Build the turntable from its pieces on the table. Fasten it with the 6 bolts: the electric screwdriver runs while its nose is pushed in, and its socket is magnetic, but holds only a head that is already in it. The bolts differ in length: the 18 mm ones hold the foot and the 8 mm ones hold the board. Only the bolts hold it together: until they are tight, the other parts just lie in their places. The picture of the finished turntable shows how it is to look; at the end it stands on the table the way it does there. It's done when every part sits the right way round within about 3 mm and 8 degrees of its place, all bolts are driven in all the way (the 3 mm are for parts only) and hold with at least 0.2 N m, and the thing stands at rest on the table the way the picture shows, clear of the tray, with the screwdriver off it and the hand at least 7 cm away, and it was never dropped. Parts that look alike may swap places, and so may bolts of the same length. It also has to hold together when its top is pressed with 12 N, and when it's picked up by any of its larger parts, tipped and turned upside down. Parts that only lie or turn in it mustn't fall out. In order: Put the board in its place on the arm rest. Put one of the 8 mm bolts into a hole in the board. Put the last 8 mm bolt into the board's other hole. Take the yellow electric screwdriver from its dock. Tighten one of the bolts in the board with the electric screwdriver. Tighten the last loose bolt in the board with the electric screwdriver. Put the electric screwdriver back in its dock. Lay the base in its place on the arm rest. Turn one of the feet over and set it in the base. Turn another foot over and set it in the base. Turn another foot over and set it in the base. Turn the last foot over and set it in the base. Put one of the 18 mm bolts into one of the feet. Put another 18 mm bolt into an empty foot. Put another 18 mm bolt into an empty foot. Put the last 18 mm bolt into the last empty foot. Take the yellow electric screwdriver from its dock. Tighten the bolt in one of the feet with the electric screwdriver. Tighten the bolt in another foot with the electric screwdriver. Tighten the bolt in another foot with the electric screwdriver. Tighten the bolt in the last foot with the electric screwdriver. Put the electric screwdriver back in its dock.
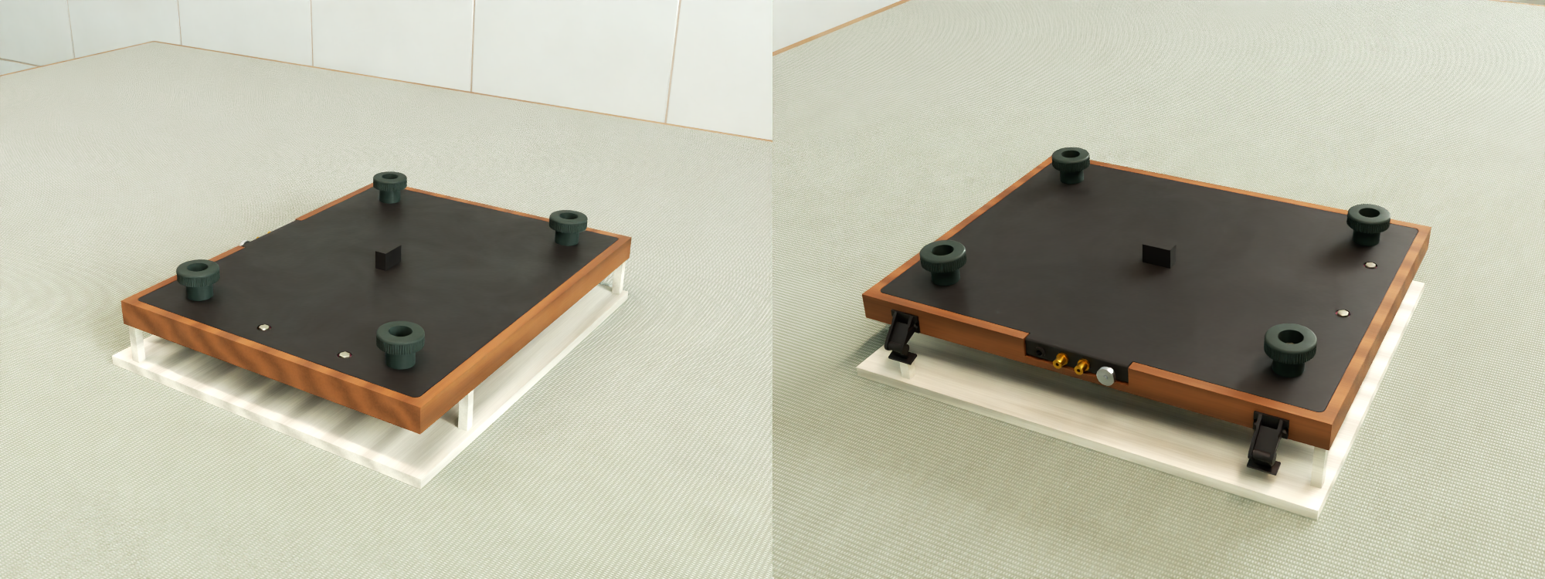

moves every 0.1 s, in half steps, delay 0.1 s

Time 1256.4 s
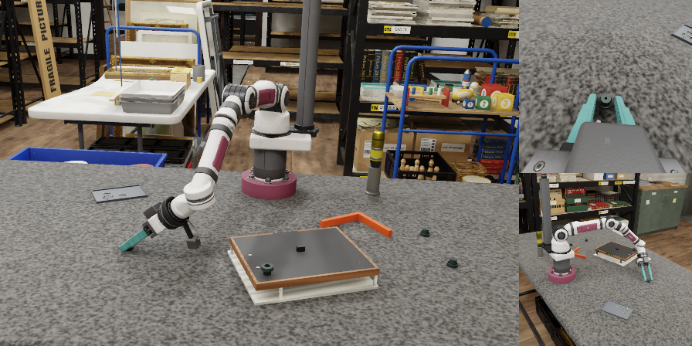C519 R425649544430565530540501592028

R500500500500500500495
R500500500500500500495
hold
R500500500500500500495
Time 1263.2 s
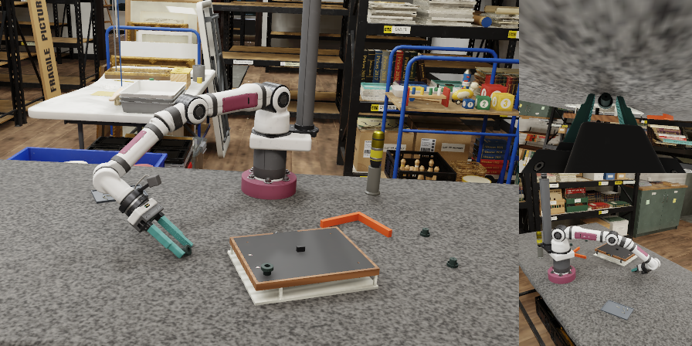C519 R463652538576560475531499595036

R499502502512500535500
R499500502512500537500
R502500501512500535500
R500500500512500535500
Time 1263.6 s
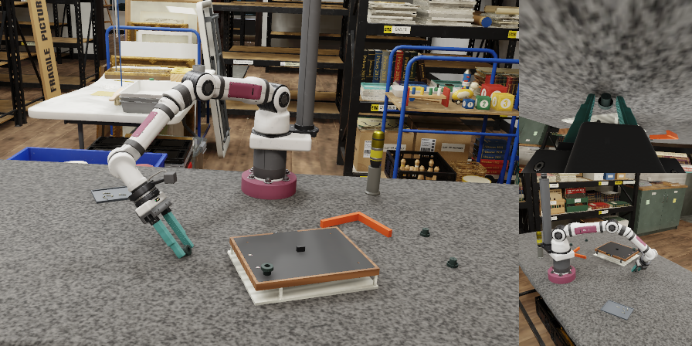C519 R462652538559579481532500595036

R499500502514498535500
R500500500512498535500
R500500500512500535500
R501500503512500535500
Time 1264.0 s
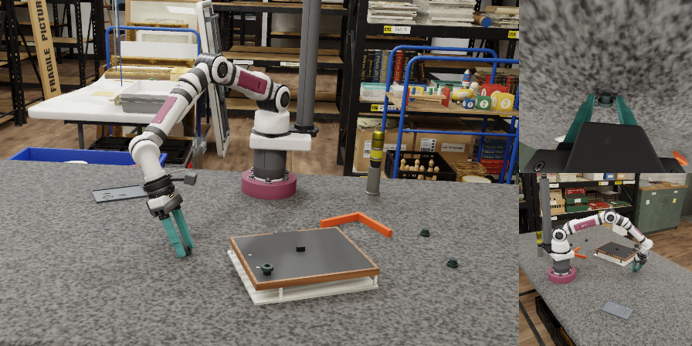C519 R462652538536593488532500595036

R501500503512500537500
R500502500512500537500
R499500497514500535500
R498500499514500535500
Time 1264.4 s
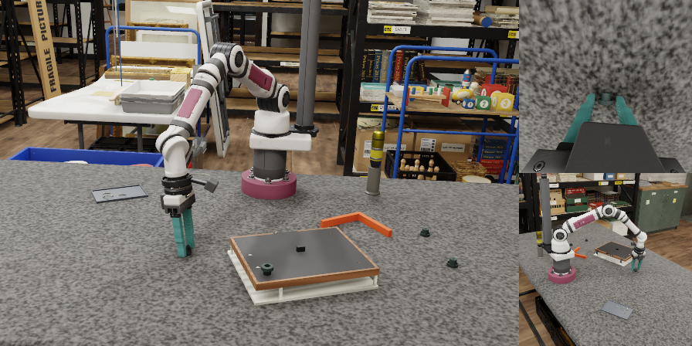C519 R461651538510599496532501595036

R499500502512500535500
R499502502512500535500
R499500502512500537500
R500500500512500537500
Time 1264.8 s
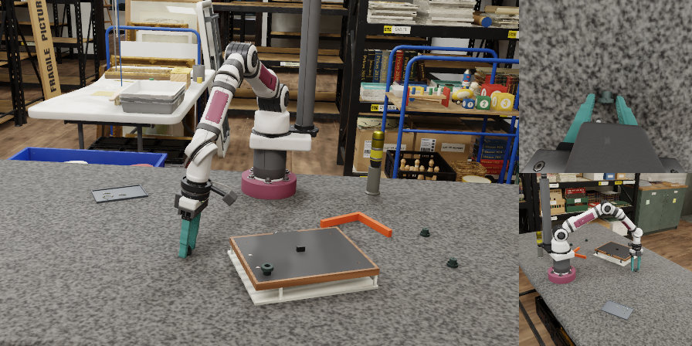C519 R461651538484599505532500595036

R500500500512500535500
R499500502512500535500
R499500502512500537500
R498500499509500531500
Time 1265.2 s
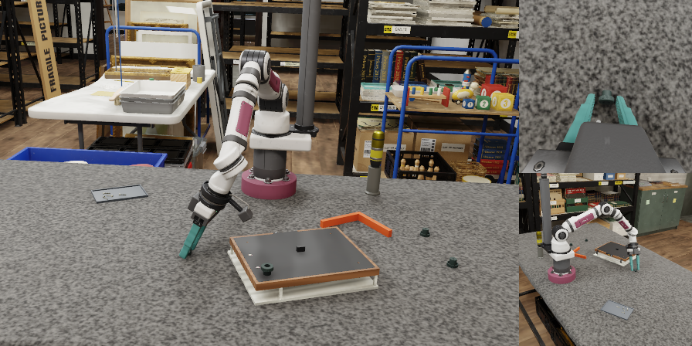C519 R461650538459590514532500595036

R498498499509500527500
R499500502506500517500
R500500500
hold
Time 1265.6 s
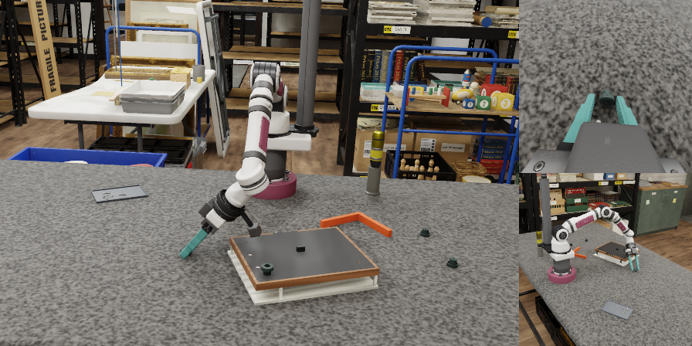C519 R461649538442580519532501595036

hold
R500500500500500500495
hold
hold
R500500500500500500495
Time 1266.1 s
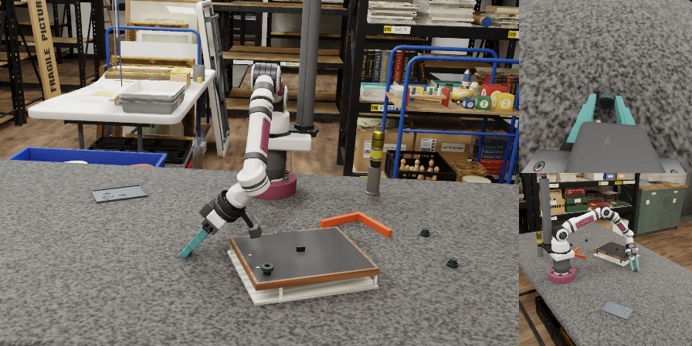C519 R461649538442579519532501595031

hold
R500500500500500500495
hold
R500500500500500500495
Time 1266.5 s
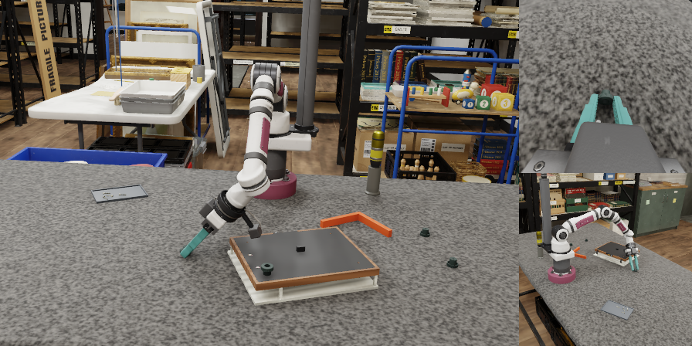C519 R461649538442579519532501595025

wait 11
R500496500
R502480501499500497500
R506462500500500494500
R516456497499498485500
R527460495498496476500
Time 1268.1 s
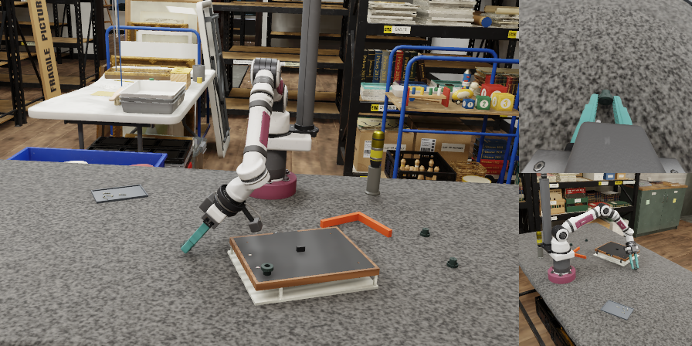C519 R461645538444581518532500595025

R534472496498496467500
R536482495496496464500
R536484495496494464500
R538486495496494464500
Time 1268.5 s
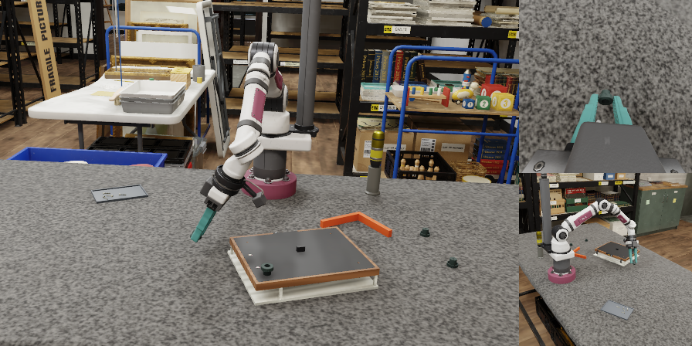C519 R468639537461591515528496596025

R538488495495494464500
R538488495495494464500
R538488495495494464500
R539488493493494463500
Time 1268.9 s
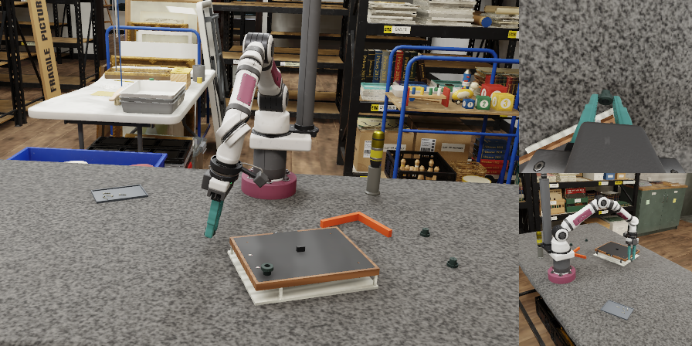C519 R476637536485598511522493597025

R539490493493494463500
R536490495492494465500
R536490495492494465500
R536492495492494465500
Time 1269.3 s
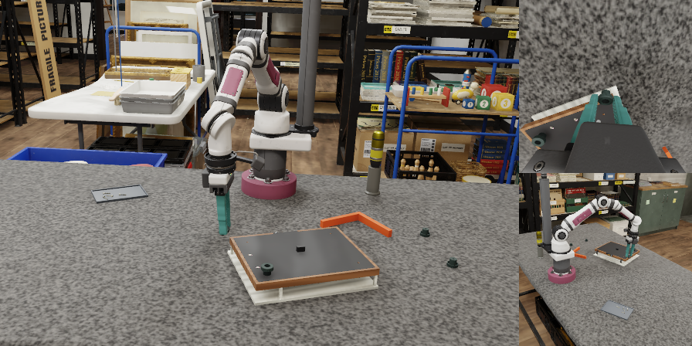C519 R484635535511599505515493599025

R536492495491494467500
R534494496491494467500
R532496495491496469500
R527498495491496473500
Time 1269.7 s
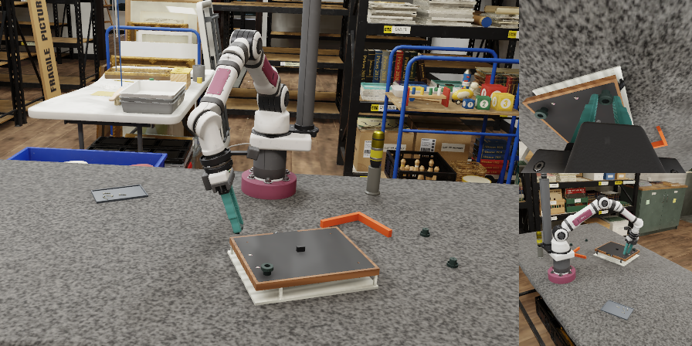C519 R492634534535594501509496600025

R520508497494498481500
R513518499496498488500
R508524501498498493500
R502522501
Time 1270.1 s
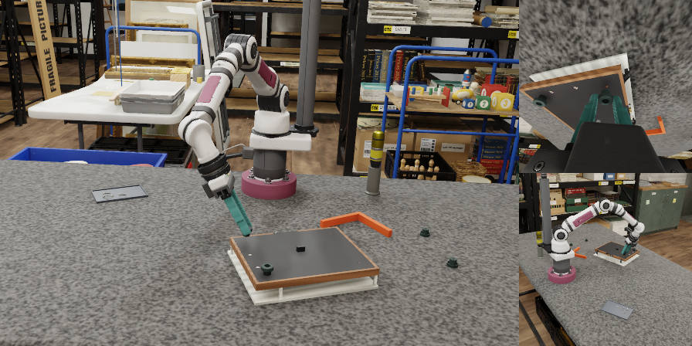C519 R497636533548587498506499600025

R500514500
hold
hold
hold
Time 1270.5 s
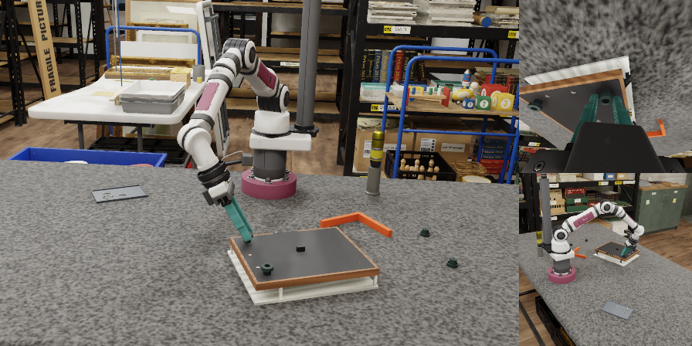C519 R498639533549587498506499600025

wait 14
R500500500500502500500
hold
R501500498502504501500
R501502498504504500500
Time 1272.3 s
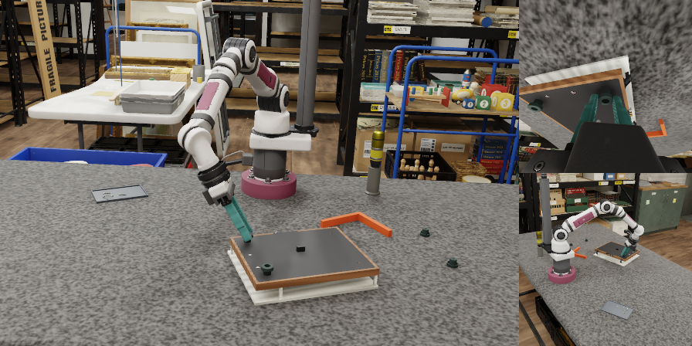C519 R498639533549587497507499600025

hold
R500502500
R500502500
R500502500
